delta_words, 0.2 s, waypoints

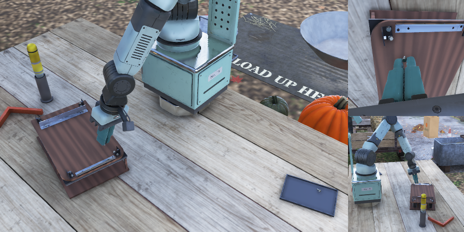R -214 751 766, -30 95 -1, -65 -21 -73, 6. Camera 871, -1 66 75, 100 1 0

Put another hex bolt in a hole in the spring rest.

R up 1 near 15 tipnear 2 cw 9 tipright 13 close 6
